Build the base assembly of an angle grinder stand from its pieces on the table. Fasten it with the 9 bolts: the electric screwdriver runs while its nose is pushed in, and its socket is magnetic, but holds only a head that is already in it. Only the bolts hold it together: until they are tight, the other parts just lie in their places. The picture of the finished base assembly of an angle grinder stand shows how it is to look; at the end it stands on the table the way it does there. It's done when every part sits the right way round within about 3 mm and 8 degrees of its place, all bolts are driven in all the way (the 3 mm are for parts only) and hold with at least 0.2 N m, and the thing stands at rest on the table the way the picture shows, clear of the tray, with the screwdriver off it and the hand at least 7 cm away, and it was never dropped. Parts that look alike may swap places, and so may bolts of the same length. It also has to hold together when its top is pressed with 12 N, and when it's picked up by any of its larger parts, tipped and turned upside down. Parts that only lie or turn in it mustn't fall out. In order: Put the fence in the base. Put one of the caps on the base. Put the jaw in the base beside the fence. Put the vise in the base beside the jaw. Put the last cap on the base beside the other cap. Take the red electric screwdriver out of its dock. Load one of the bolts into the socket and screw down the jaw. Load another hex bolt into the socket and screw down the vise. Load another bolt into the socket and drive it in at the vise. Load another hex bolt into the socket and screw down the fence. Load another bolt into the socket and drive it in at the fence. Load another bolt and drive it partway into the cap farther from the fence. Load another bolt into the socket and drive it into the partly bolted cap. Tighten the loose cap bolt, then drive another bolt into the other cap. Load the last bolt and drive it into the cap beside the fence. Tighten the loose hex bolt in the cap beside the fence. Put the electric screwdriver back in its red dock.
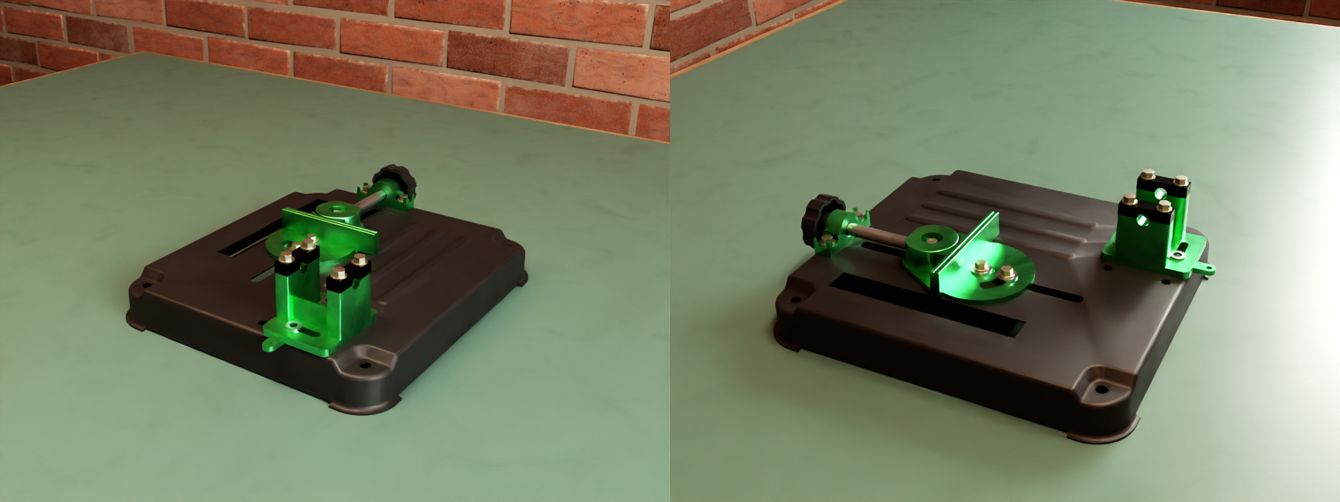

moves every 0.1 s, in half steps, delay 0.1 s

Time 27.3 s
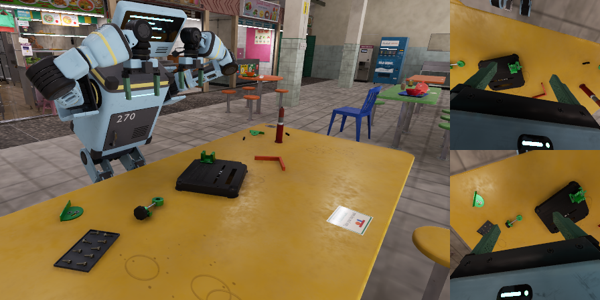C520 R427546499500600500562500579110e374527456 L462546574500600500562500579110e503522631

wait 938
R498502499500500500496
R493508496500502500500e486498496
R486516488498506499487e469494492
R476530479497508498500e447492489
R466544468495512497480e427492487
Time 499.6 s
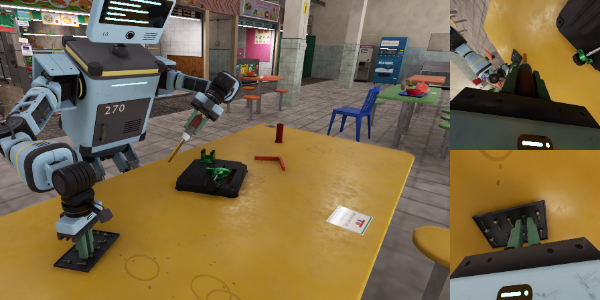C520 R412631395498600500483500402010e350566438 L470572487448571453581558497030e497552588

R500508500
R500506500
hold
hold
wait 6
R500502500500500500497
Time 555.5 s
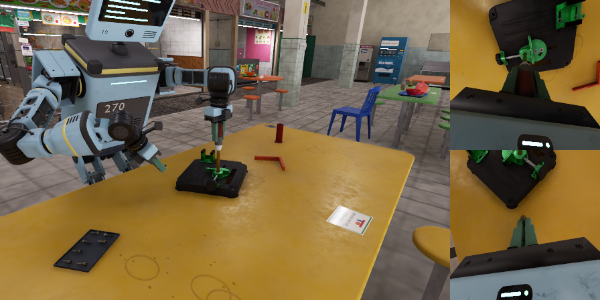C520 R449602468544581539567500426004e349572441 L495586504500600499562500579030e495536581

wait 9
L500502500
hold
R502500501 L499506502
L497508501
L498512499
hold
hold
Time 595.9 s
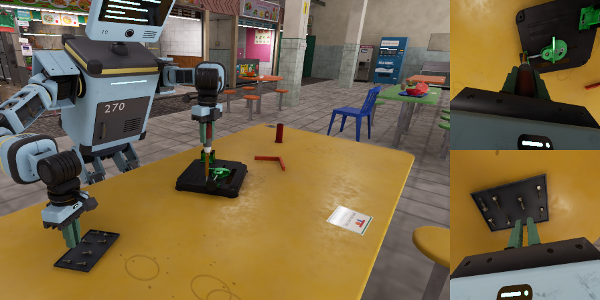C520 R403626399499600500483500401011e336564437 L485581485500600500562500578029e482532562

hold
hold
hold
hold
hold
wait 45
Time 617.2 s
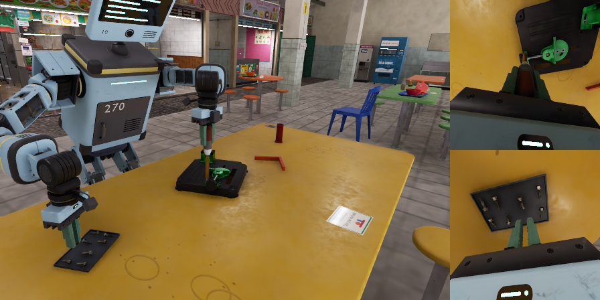C520 R403626399499600500483500401011e336564437 L485584485500600500562500578029e482533562

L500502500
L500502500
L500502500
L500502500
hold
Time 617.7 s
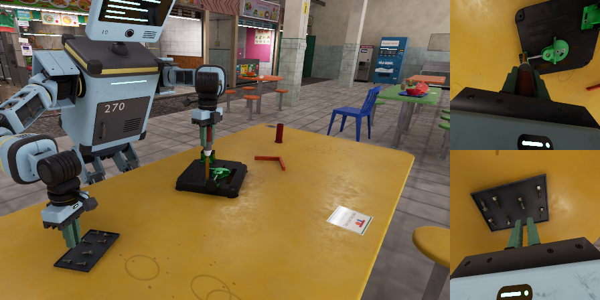C520 R403626399499600500483500401011e336564437 L485584485500600500562500578029e482534562

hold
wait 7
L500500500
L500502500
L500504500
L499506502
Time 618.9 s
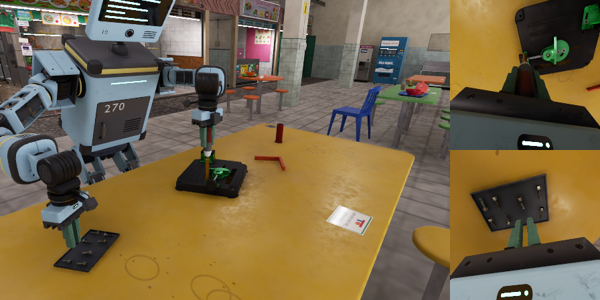C520 R403626399499600500483500401011e336564437 L485585485500600500562500578029e482534562

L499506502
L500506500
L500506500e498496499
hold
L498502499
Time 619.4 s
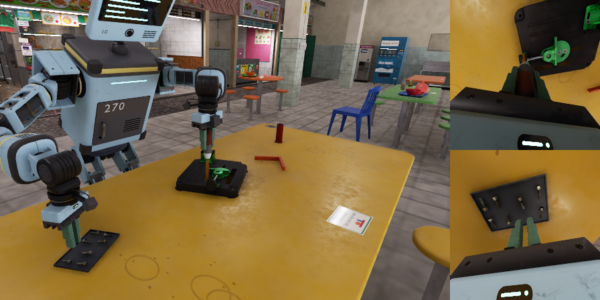C520 R403626399499600500483500401011e337563437 L485587485500600500562500578029e483535562

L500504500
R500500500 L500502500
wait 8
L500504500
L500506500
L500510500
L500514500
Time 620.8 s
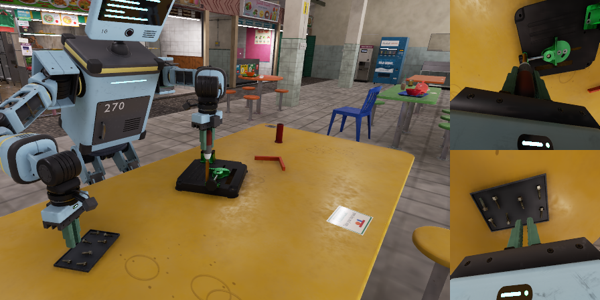C520 R403626399499600500483500401011e337563438 L485588485500600500562500578029e482535562

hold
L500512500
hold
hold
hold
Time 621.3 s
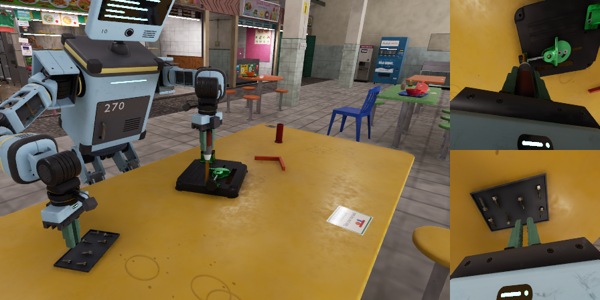C520 R403626399499600500483500401011e337563438 L485588485500600500562500578029e482535562

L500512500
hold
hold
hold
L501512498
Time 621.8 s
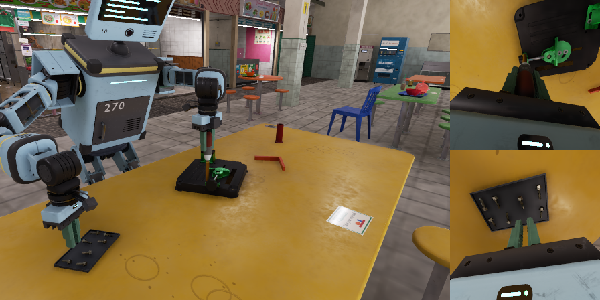C520 R403626399499600500483500401011e337563438 L485589485500600500562500578029e482535562

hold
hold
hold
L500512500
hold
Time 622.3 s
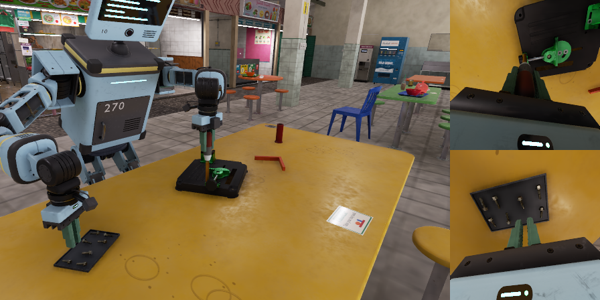C520 R403626399499600500483500401011e337563438 L485589485500600500562500578029e482536562

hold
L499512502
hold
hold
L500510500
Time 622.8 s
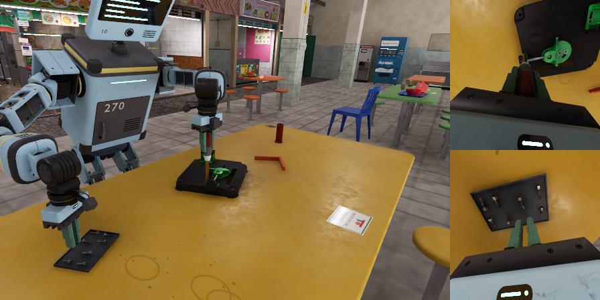C520 R403626399499600500483500401011e337563438 L485589485500600500562500578029e483536562

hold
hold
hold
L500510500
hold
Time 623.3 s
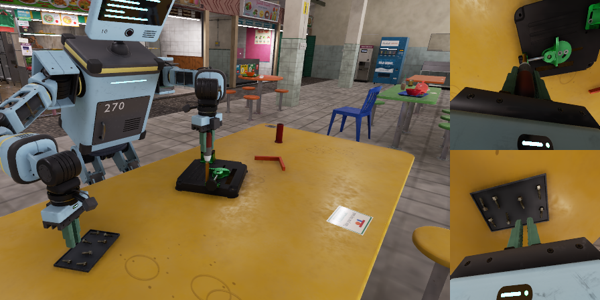C520 R403626399499600500483500401011e337563438 L485589485500600500562500578029e483536562

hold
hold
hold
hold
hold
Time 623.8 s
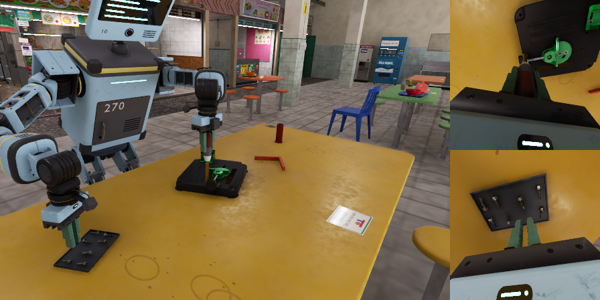C520 R403626399499600500483500401011e337563438 L485590485500600500562500579030e482536562

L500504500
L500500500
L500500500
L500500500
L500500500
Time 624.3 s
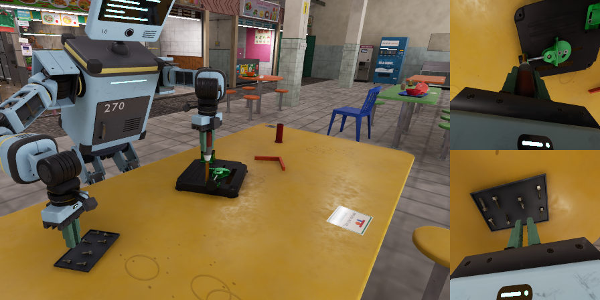C520 R403626399499600500483500401011e337563438 L485589485500600500562500578030e482536562

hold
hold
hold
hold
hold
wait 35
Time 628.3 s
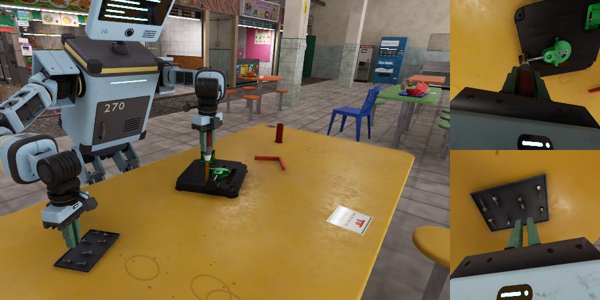C520 R403626399499600500483500401011e337563438 L485589485500600500562500578030e483536562

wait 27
R500496500 L500498500
R500492500 L500496500
R503484499 L500490500
R507478497500498500500 L500480500
R517480497500496500500 L497468501
R525488495500492500500 L497462501499502502500
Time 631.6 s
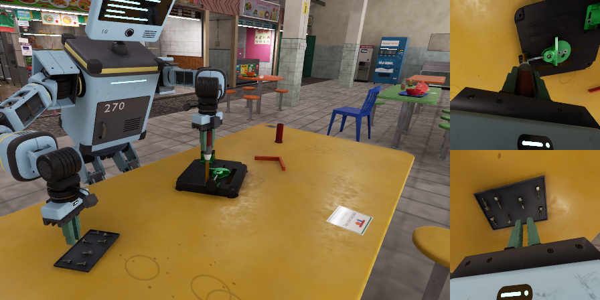C520 R404622399499600500484500401011e338562437 L485586485500600500562500578030e482534562

R530502494500490500500 L496462502494508506500
R529514493500492500500 L492462504488516511500
R521518497500494500500 L487468506479526517500
R508516498 L481472507471532522500e536508550
R500512500 L476478511467538524500
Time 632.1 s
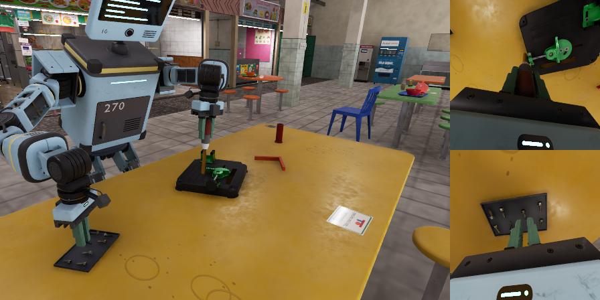C520 R411624398499600500491500400011e346563438 L483577486489599488573516567030e488533570

R502506501 L475480512463540523500
R500504500 L475482512458540523500
R500504500 L476478511457540522500
L475480509457536517500
L474486507460530514500
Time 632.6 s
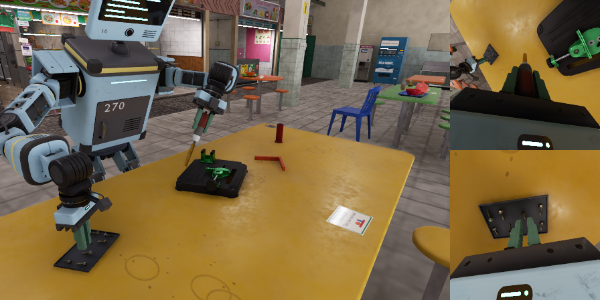C520 R411626398499600500491500400011e346564438 L477572489463586465583547528030e495542583

L477494502469522511500
L479502496478516507500e503526514
L483506493487508506500
L487510494
L494506494
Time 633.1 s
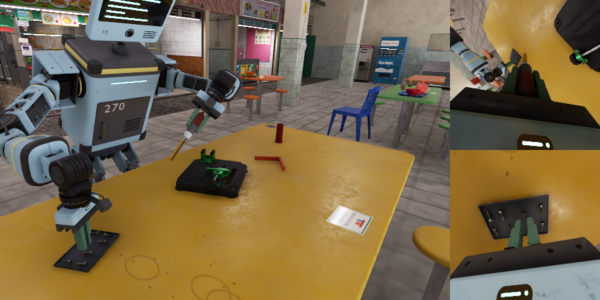C520 R411626398499600500491500400011e345564438 L470571488448571452581559498030e496552589

L496506495500502500500
hold
L498498499500500500500
L500498500
hold
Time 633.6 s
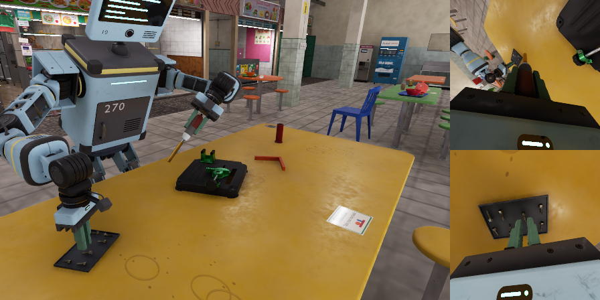C520 R411626398499600500491500400011e345564438 L470572487448571452581558498030e496552588

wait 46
R499502502
R499508502
R497514501
R497518501
R497520501
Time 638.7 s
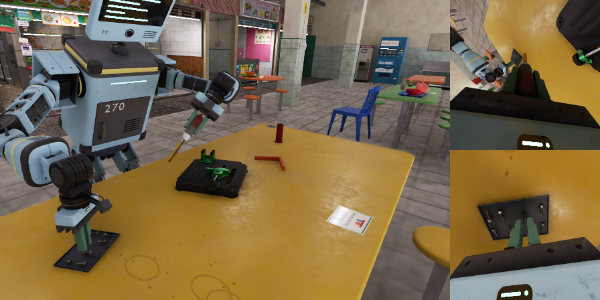C520 R410628398500600500491500400011e345565438 L470572487448571452581558498030e496552588

R497518501
R500514500
R501510498
R500508500
R499506502
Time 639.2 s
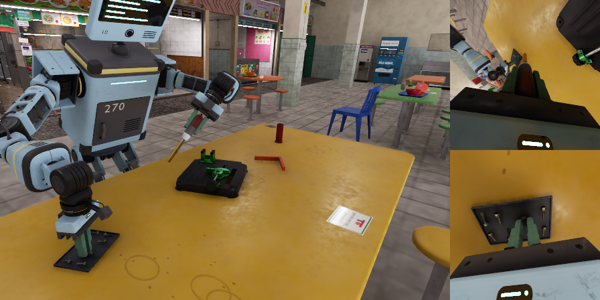C520 R410632398499600500491500400011e346567439 L470572487448571452581558498030e496552588

R500504500
hold
hold
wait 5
R500500500500500500497
hold
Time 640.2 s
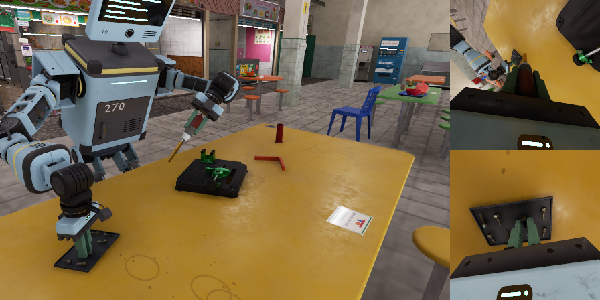C520 R410633398499600500491500400005e346567439 L470572487448571452581558498030e496552588

R500500500500500500495
hold
hold
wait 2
R499496502
R499490502
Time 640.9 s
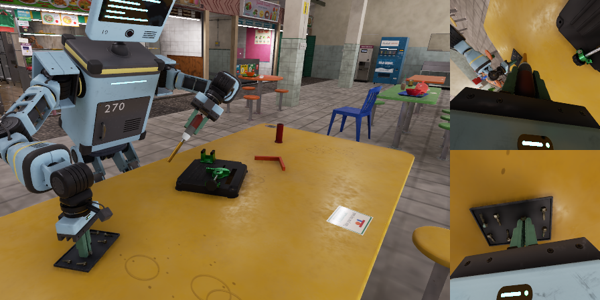C520 R410633398499600500491500400004e346567439 L470572487448571452581558498030e496552588

R500476500
R500462500
R500462500
R500474500
R498488499
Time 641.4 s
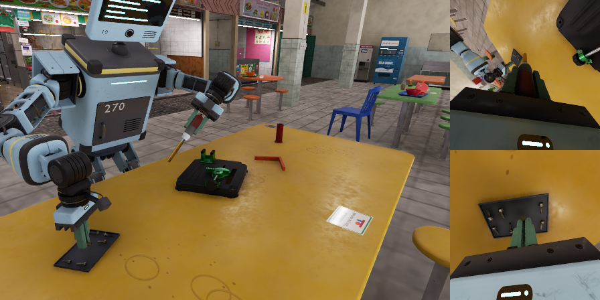C520 R410625398500600500491500400004e345564438 L470572487448571452581558498030e496552588

hold
R500498500
hold
hold
hold
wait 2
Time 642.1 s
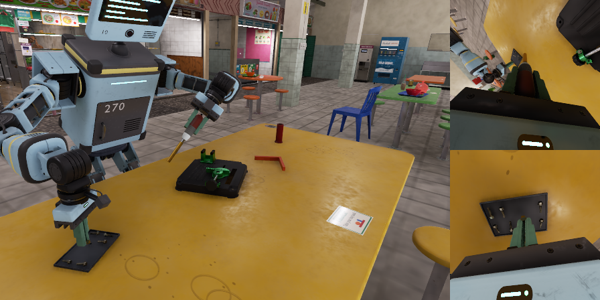C520 R410624398499600500491500400004e344563437 L470572487448571452581558498030e496552588

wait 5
R503498507501498498500
R508496517501494496500
R518490534503490492500
R529486550505484489500
R540482567507478483500
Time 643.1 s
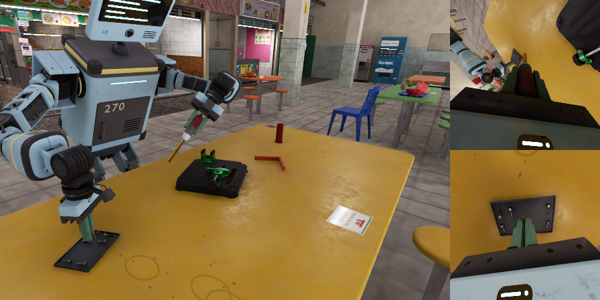C520 R413622403504600501497502400004e343564437 L470572487448571452581558498030e496552588

R545478578507474478500
R546476583507472478500
R549476585507472478500
R551474586508472477500e497502501
R551474586508472477500
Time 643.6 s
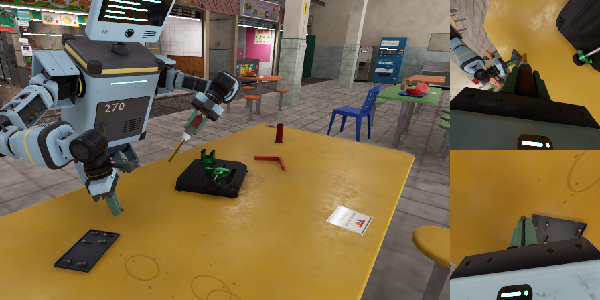C520 R427616428524596512526506404004e339565438 L470572487448571452581558498030e496552588

R547472584508472477500
R546472583510472478500
R545474585509472479500
R546474583507472478500
R542474581507472478500
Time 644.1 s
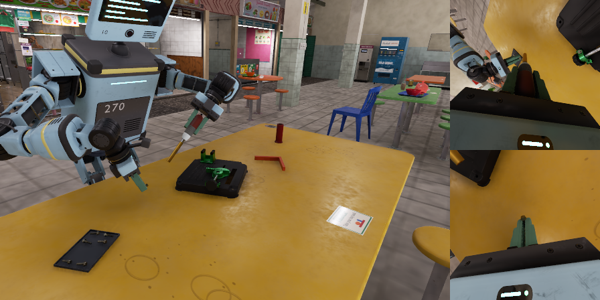C520 R440608451538588527552504414004e342569439 L470572487448571452581558498030e496552588

R538476576506474480500
R533480563507480483500
R526484548504486486500
R516488530503490492500
R510492514
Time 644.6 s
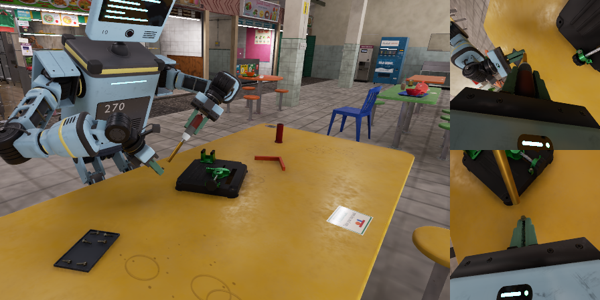C520 R447603467544581538566500425004e348572441 L470572487448571452581558498030e496552588

R506496506501498498500
R502498504
R502498501
R502496501
R502496501
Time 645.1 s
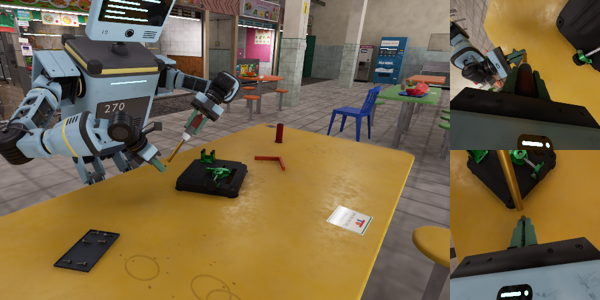C520 R448602468544581539567500426004e349572441 L470572487448571452581558498030e496552588

hold
R502498501
R502498501
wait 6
R499498502
hold
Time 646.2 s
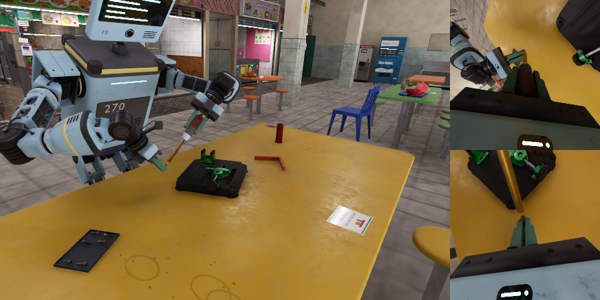C520 R449602468544581539567500426004e349572441 L470572487448571452581558498030e496552588

R500500500
hold
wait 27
R502498501
R503496502
R505494503
